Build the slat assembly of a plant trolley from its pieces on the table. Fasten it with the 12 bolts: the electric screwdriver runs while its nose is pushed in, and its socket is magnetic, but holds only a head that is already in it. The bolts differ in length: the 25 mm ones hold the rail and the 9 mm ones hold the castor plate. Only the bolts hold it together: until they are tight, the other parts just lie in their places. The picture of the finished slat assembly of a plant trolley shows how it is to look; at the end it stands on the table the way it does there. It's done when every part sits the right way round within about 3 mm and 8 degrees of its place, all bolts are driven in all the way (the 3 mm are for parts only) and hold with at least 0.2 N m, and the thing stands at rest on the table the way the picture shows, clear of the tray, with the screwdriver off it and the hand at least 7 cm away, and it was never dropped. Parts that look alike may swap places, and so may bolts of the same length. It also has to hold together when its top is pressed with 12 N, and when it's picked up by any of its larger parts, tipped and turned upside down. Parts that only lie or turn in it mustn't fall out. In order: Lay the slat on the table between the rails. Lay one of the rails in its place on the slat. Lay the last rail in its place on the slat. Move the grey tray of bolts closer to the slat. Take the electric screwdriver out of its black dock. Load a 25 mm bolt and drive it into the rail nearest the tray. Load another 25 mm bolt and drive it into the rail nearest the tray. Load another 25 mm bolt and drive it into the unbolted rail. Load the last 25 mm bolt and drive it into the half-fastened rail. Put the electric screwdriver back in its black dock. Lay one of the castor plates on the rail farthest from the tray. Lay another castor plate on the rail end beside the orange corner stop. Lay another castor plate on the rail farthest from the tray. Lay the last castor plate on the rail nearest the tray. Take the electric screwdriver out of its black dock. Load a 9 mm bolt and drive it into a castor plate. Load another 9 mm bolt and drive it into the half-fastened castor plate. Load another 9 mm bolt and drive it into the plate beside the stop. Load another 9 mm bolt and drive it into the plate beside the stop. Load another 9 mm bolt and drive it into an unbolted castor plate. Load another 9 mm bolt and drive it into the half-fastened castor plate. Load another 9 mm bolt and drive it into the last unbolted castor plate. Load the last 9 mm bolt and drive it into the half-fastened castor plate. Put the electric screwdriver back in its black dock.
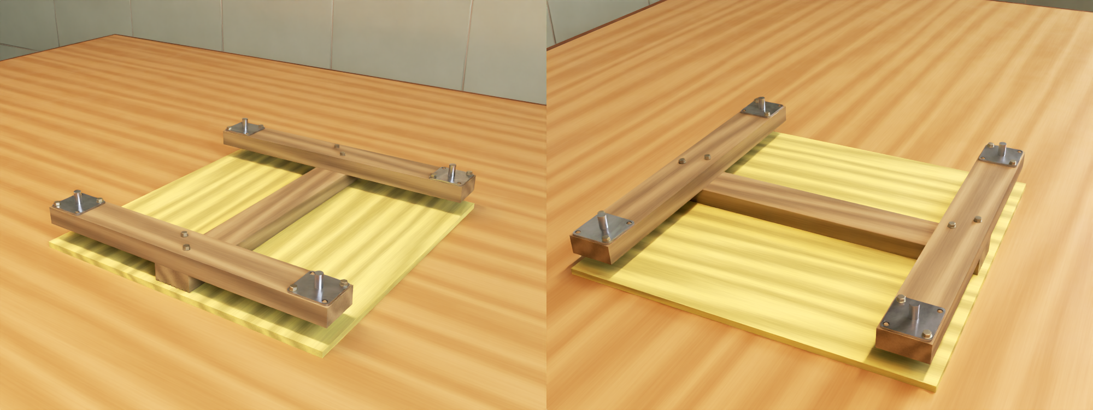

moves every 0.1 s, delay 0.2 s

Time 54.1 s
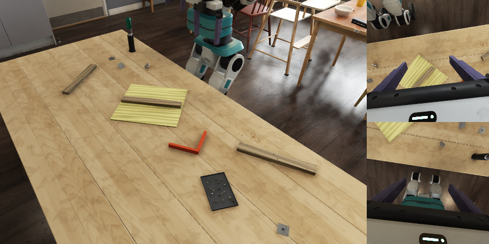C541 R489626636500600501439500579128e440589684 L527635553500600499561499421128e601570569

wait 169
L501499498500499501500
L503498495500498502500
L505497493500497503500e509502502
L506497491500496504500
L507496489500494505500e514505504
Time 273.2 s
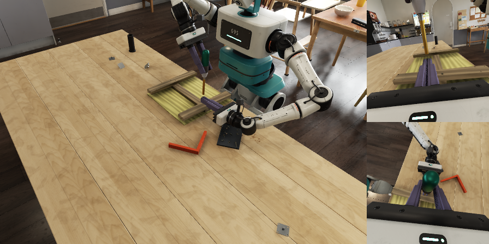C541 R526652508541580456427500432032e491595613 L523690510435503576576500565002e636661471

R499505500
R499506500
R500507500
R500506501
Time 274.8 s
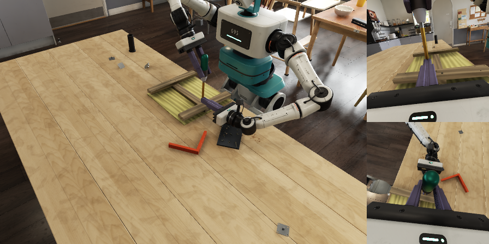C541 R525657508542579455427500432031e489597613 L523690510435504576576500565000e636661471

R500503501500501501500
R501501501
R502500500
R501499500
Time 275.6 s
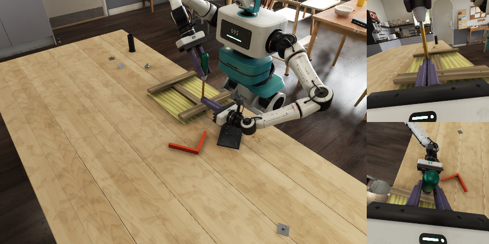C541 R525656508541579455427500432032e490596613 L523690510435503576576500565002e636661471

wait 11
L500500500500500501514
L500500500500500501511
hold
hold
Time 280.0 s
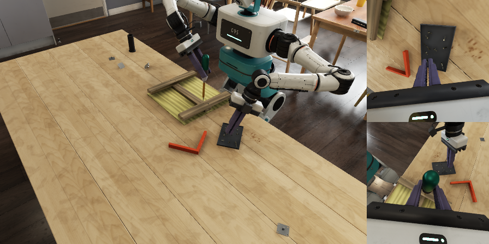C541 R527661516551579468447500415032e485603612 L550702462469593480595528483006e645642470

L508507486488505488500
L506506493493503493500e491498497
L503504498497501497500
L501501500499500499500
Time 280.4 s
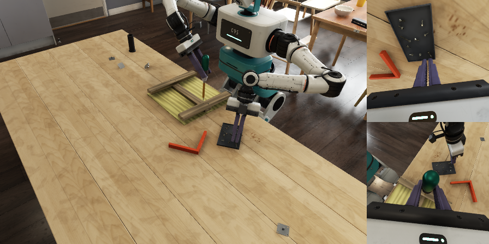C541 R527661516551579468447500415032e485604613 L554705454486591461595502470006e639643469

hold
hold
hold
hold
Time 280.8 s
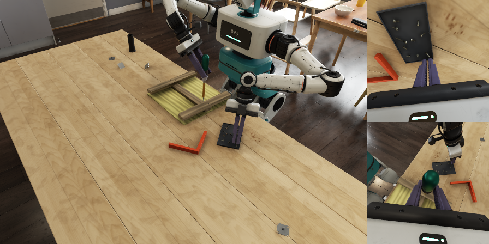C541 R527661516552579468447500415032e485604613 L555705453487590459595500470006e638642468

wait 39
R500500500 L500501501
R500502500e502498499 L502504503
R500505499 L503507504
R501505499 L502508502
R500504500 L500507501
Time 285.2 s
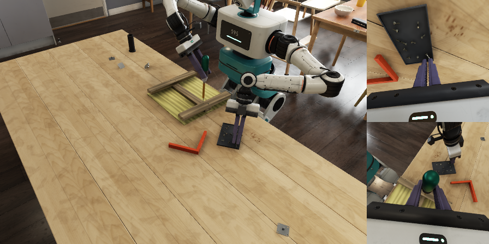C541 R527662516551579468447500415032e485604612 L555707454487590459595500470006e638643468

R500503500 L500505501
L500503500
R499501500 L500503501
R499500499 L499500502501500499500
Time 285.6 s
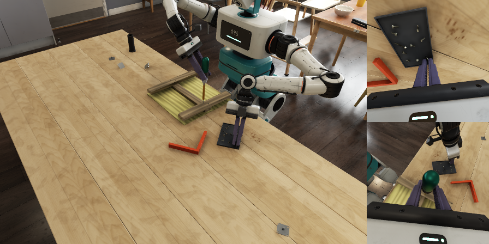C541 R527664516552579468447500415032e485604612 L556709455487590459595500470006e639644469

R500499499 L499500503503500499500
L499500502504500499500
R502499501 L499500501506500498500
L499501500507500498500
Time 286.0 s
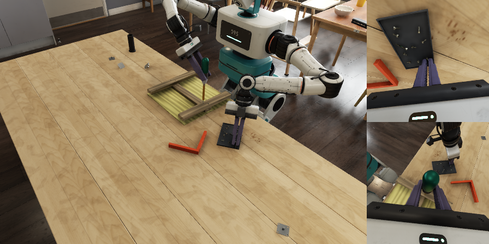C541 R527664515552579468447500415032e485605612 L555710455488592462595500470006e638644468

R500499502 L500501500508500498500
R499499502 L500501500508500497500
R498499501 L500501500508500497500
R498499499 L501501500508500498500
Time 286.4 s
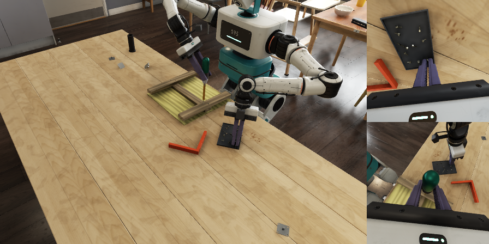C541 R528664516551579468447500415032e485604612 L555710455491596473595500470006e637643468

R499500498 L501501500508500498500
L501501500508500497500
L500500500508500497500
R501500500 L500500500508500498500
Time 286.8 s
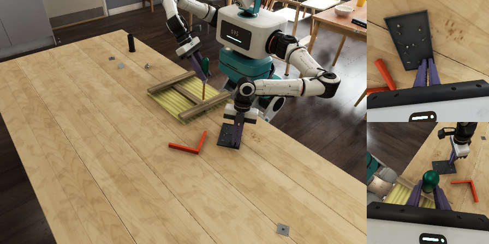C541 R527665516552579468447500415032e485605612 L556710455496599487595500470006e634643467

L501500500507500498500
L500500500506500498500
L499500500504500499500
L500500501502500499500
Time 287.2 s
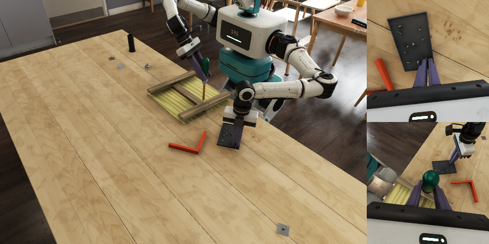C541 R527665516551579468447500415032e485605612 L556710455500600498595500470006e631643467

L501500502
L501500503
L502500503
L501501502
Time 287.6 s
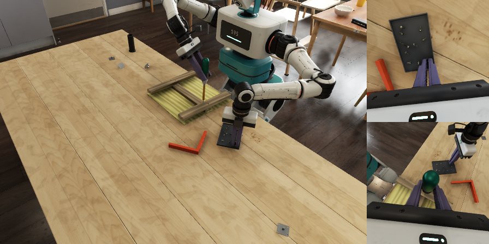C541 R527665516552579468447500415032e485605612 L556710456500600500595499469006e630644467

hold
L500500501
L500500501500500500494
hold
hold
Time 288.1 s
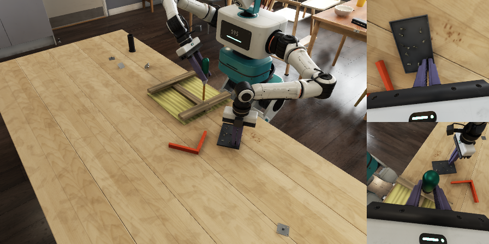C541 R527665516552579468447500415032e485605612 L556711457500600500595499469006e630644467

hold
hold
hold
hold
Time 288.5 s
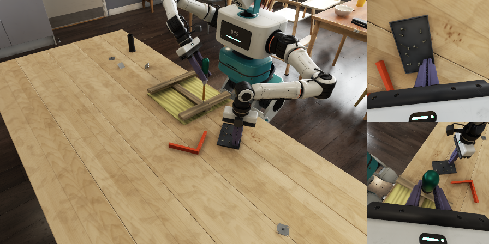C541 R527665516552579468447500415032e485605612 L556711457500600500595499469002e630644467

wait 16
L500499500
R500501500 L500497500501499501500
R500503500 L499494501502498502500
R500505500 L497491505505496504500
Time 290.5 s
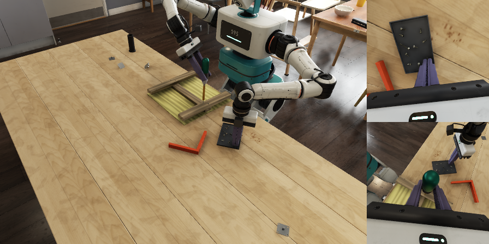C541 R527665516552579468447500415032e485605612 L556711457500600500595499469002e630644467

R500507500 L495488509509493507500
R500507500 L492487515515488510500
R499505500 L489487520520485512500
R499503501 L487487524523484513500
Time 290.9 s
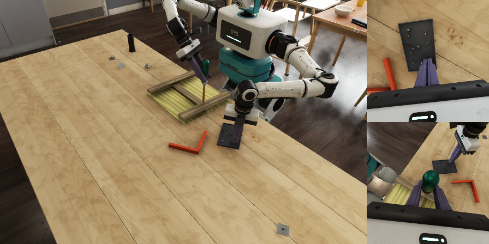C541 R527668515552579468447500415032e485606611 L554706460492599510597510479002e635643468

R500504501 L486488526525483513500
R500506502 L486489527527484512500
R500506502 L487489527528485511500
R500506502 L487488527529486509500e514503505
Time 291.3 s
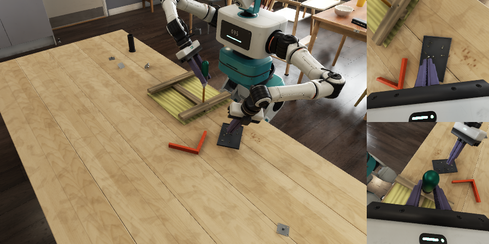C541 R527669516552579467447500415032e484606612 L549700471467586539595531511002e642646470

R500506501 L487486526529488508500
R499507501 L488487525530489508500
R499506500 L488487525531490507500
L488487524531492506500
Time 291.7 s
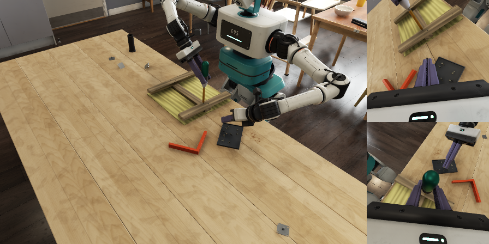C541 R527669516552579467447499415032e484606612 L544695481450562560586531540002e646647471

R500506500 L488488522531495505500
L487491519527496504500
R501506501 L487495516522497503500
R501506502 L490498512515499503500
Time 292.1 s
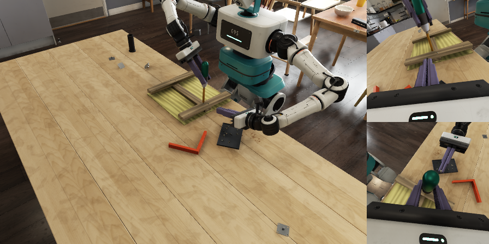C541 R527669516552579467447500415032e484607612 L539690492437524574578513561002e647652472

R501506503 L494500507508500502500
R499506502 L497500504
R499505502
R499505502
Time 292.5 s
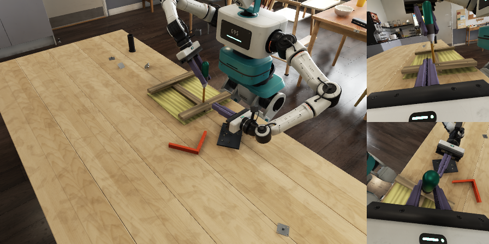C541 R527669516551579467447499415032e484606612 L534689497435503576576501565002e643658472

R499506502
R498506501
R498507500
R499506499
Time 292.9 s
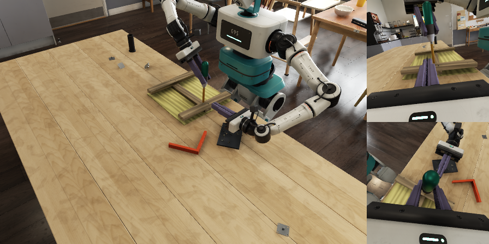C541 R527669516552579466447499415032e483607613 L534689498435503576576501565002e643658472

R500506499
R500506500
R500507502
hold
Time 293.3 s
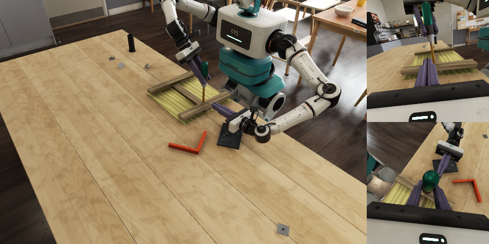C541 R527670516552579467447500415032e484607612 L534689498435503576576501565002e643658472

hold
hold
hold
R500507500
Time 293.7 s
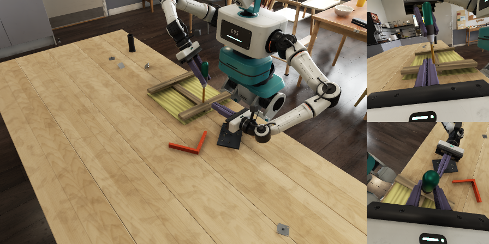C541 R527670516552579467447499415032e483607612 L534689498435503576576501565002e643658472

hold
hold
R500508501
hold
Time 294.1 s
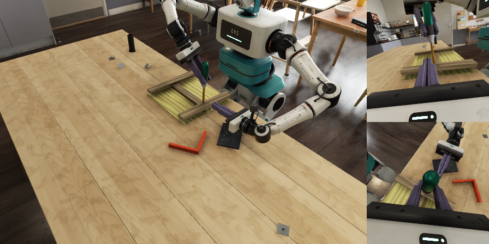C541 R527670516552579467447500415032e484607612 L534689498435503576576501565002e643658472

hold
hold
hold
hold
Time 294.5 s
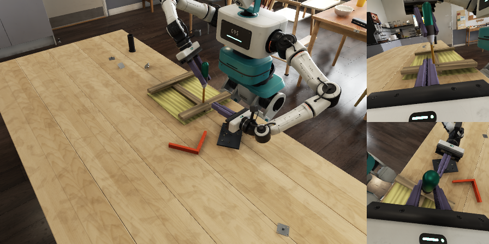C541 R527670516552579467447500415032e484607612 L534689498435503576576501565002e643658472

hold
R499508501
hold
hold
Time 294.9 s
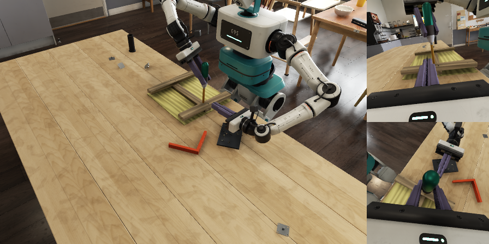C541 R527670516552579467447500415032e484607612 L534689498435503576576501565002e643658472

R499508500
hold
hold
R499509501
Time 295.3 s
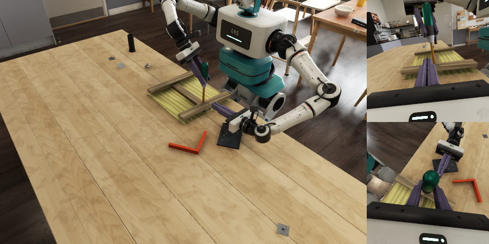C541 R527670516552579467447500415032e483607612 L534689498435503576576501565002e643658472

hold
hold
hold
hold
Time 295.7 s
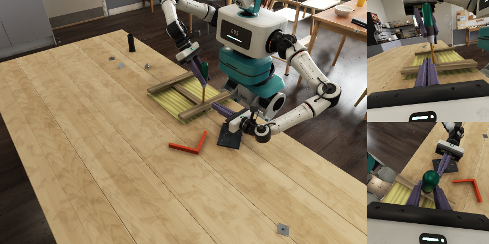C541 R527670516552579467447500415032e483607612 L534689498435503576576501565002e643658472

R500508501
R500509501
hold
hold
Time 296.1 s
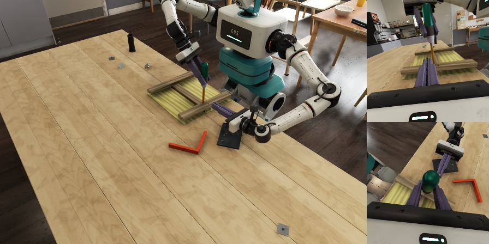C541 R527670516552579467447500415032e483607612 L534689498435503576576501565002e643658472

R500509501
hold
hold
hold
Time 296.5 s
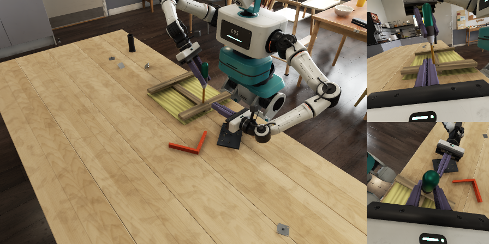C541 R527671516552579467447499415032e483607612 L534689498435503576576501565002e643658472

R500509500
R501509501
hold
hold
